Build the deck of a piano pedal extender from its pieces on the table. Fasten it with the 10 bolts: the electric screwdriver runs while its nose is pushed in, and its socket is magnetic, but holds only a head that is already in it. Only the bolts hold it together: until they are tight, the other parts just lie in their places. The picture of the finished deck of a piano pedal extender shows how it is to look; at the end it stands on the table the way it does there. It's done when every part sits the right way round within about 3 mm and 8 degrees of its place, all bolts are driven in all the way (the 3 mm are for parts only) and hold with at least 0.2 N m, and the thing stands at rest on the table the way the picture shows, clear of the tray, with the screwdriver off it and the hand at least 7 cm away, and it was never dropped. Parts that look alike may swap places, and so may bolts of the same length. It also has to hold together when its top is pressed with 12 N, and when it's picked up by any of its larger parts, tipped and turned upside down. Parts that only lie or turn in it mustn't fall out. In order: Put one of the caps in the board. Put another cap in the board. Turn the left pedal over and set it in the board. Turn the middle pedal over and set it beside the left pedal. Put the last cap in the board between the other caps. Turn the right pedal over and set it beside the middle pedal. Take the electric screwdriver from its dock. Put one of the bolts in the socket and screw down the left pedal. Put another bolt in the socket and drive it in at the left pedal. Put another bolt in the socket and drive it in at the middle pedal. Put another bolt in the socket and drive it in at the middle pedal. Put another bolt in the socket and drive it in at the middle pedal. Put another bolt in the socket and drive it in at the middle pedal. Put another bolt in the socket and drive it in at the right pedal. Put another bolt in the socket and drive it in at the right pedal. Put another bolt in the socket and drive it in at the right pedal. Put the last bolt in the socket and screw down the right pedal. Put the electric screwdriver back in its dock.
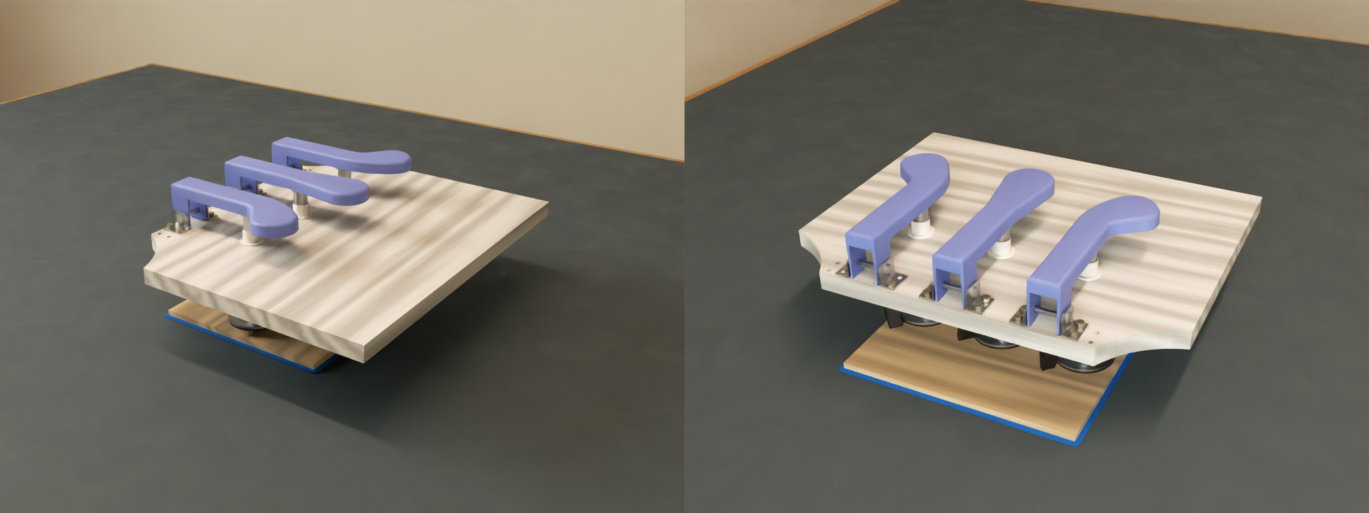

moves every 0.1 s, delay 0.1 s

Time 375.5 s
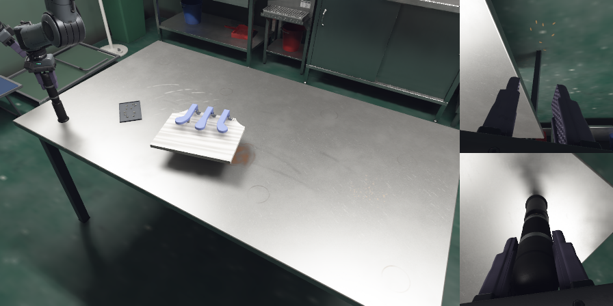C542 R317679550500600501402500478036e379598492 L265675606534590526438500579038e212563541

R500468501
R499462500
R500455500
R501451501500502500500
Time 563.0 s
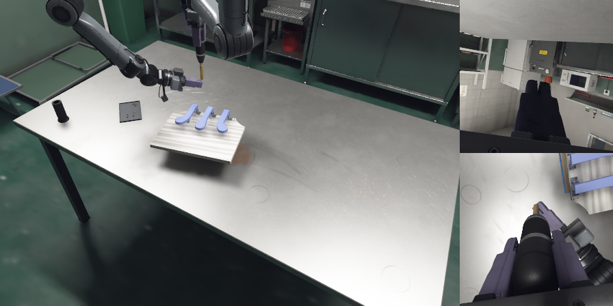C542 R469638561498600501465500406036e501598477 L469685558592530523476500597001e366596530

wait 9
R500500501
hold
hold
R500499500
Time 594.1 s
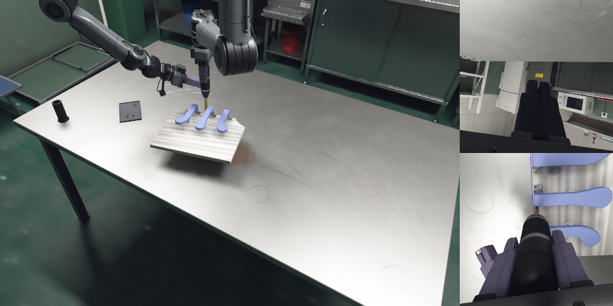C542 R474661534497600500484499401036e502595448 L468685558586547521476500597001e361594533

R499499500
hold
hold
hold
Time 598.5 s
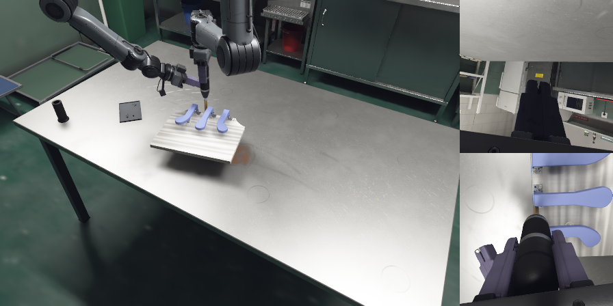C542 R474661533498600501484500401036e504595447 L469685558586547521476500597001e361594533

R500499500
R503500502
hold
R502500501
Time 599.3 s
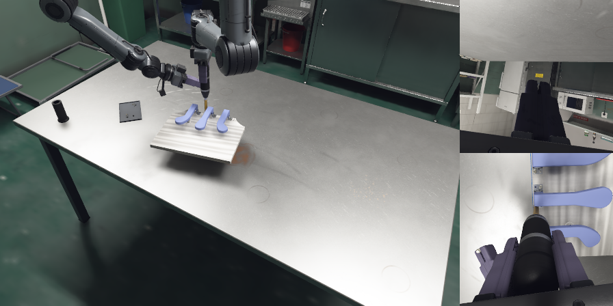C542 R474661534498600500484500401036e503595448 L468685558586547521476500597001e361594533

hold
hold
hold
hold
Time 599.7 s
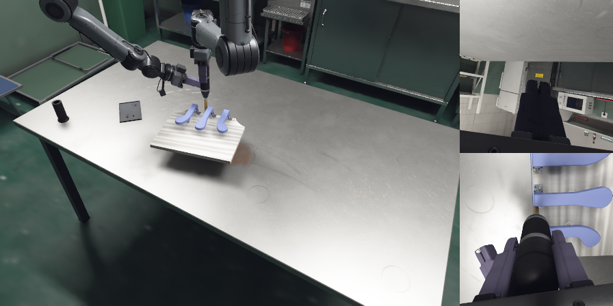C542 R474661534498600500484500401036e503595448 L468685558586547521476500597001e361594533

hold
hold
hold
hold
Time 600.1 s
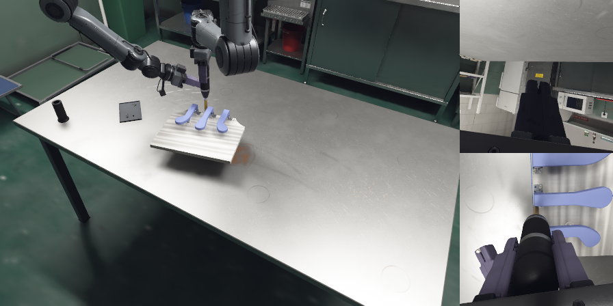C542 R474661534498600500484500401036e503595448 L468685558586547521476500597001e361594533

hold
hold
hold
hold
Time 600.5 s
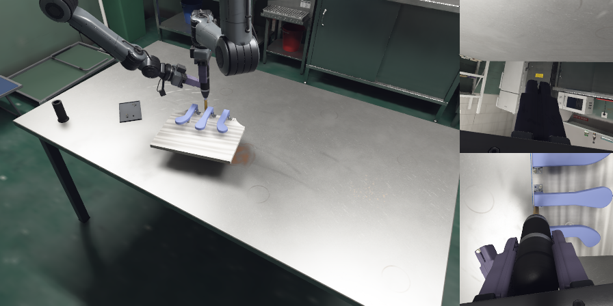C542 R474661534498600500484500401036e503595448 L468685558586547521476500597001e361594533

hold
hold
hold
hold
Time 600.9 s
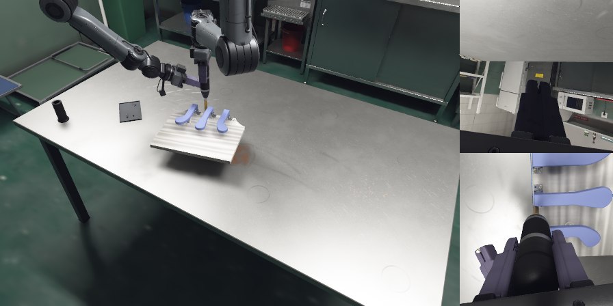C542 R474661534498600500484500401036e503595448 L468685558586547521476500597001e361594533

hold
hold
hold
hold
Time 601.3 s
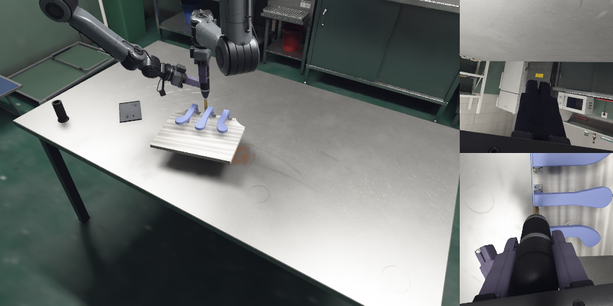C542 R474661534498600500484500401036e503595448 L468685558586547521476500597001e361594533

R500499501
R501499502
R501499503
hold
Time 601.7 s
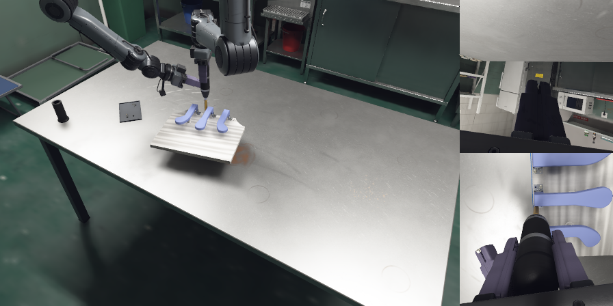C542 R474661534497600499484499401036e502595448 L468685558586547521476500597001e361594533

R499500499
R497500497
R497500497
hold
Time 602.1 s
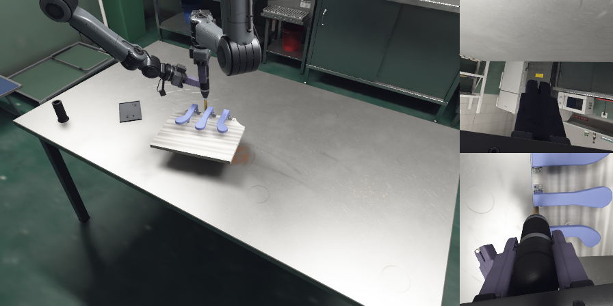C542 R473661533499600501484500401036e504595448 L469685558586547521476500597001e361594533

R501499500
R504499501
R503499501
hold
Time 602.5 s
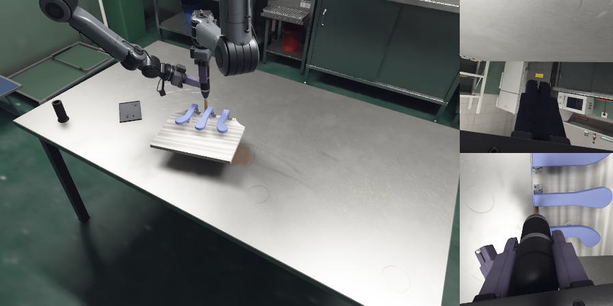C542 R474661533497600500484500401036e502595447 L468685558586547521476500597001e361594533

R499499502
R497499503
hold
hold
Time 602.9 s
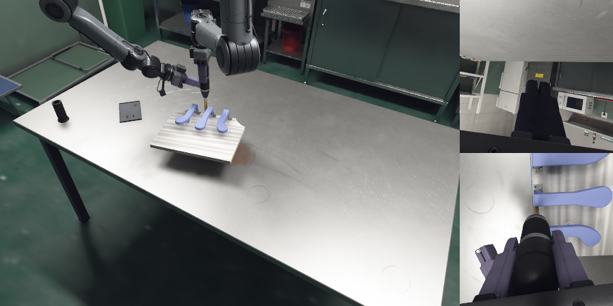C542 R474661534498600499484499401036e503596449 L469685558586547521476500597001e361594533

R500499498
R502499496
hold
hold
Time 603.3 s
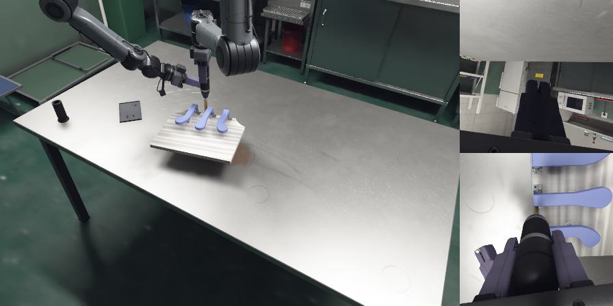C542 R474661533498600501484501401036e503595447 L468685558586547521476500597001e361594533

R501499501
R501500504
R500500504
hold
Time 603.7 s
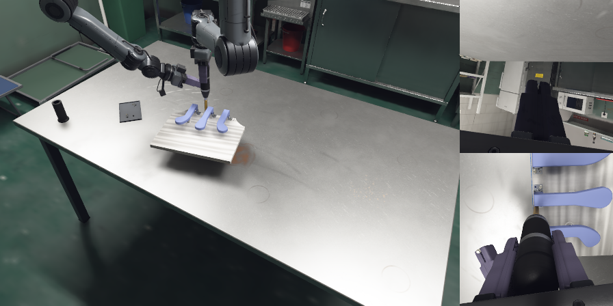C542 R474661534498600500484499401036e502595447 L468685558586547521476500597001e361594533

R500499500
R500499499
R500499499
hold
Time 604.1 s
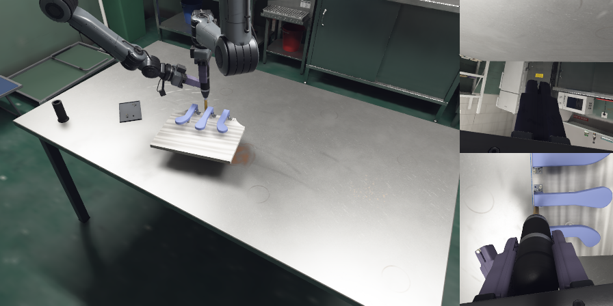C542 R474661534498600500484500401036e503595447 L468685558586547521476500597001e361594533

hold
hold
hold
hold
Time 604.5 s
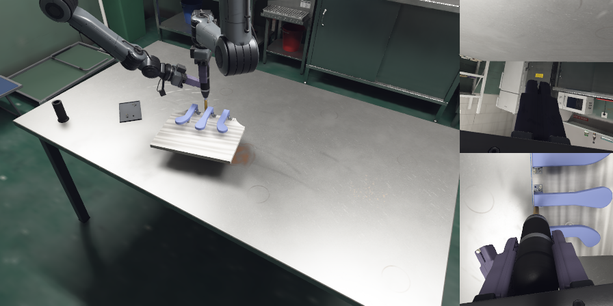C542 R474661534498600500484500401036e503595447 L468685558586547521476500597001e361594533

hold
hold
hold
hold
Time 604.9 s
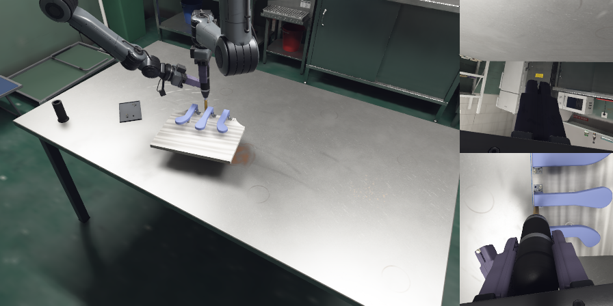C542 R474661533498600500484500401036e503595447 L468685558586547521476500597001e361594533

hold
hold
hold
hold
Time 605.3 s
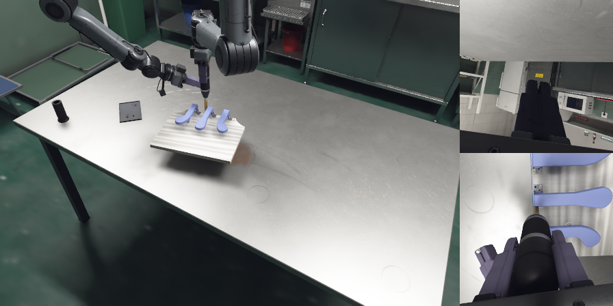C542 R474661534498600500484500401036e503595447 L468685558586547521476500597001e361594533

hold
hold
hold
hold
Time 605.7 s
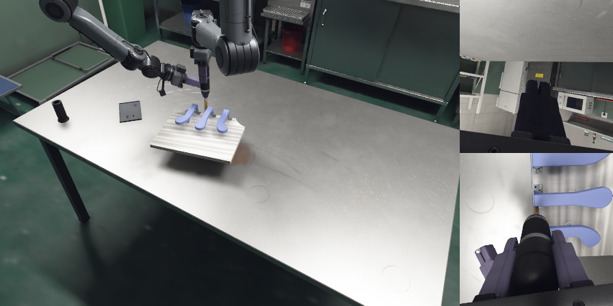C542 R474661534498600500484500401036e503595447 L468685558586547521476500597001e361594533

hold
hold
hold
hold
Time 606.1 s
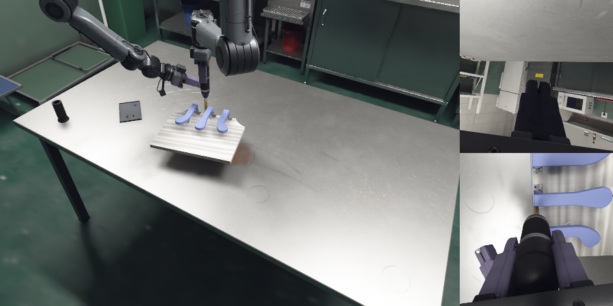C542 R474661534498600500484500401036e503595447 L468685558586547521476500597001e361594533

hold
hold
hold
R500501500
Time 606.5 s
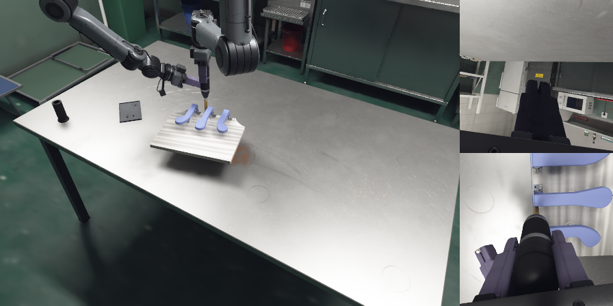C542 R474661534498600500484500401036e503595447 L468685558586547521476500597001e361594533

R500502500
R500503500
R500504500
hold
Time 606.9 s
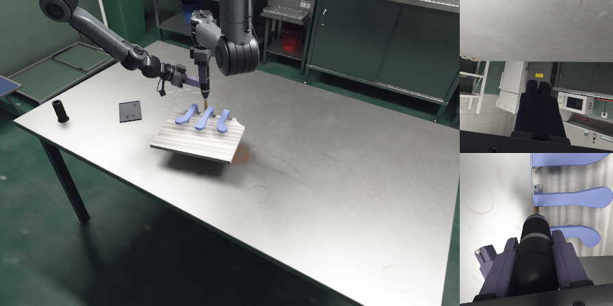C542 R474662534498600500484500401036e503595448 L468685558586547521476500597001e361594533

hold
hold
hold
hold
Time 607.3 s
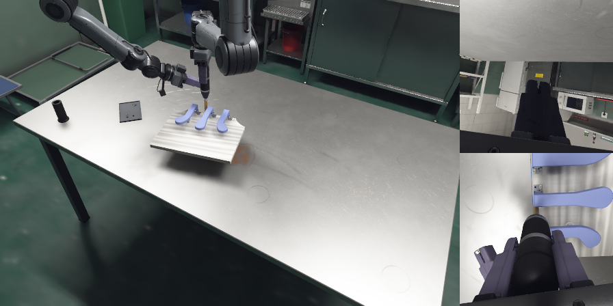C542 R474662534497600500484499401036e502595447 L468685558586547521476500597001e361594533

hold
hold
hold
R500500500
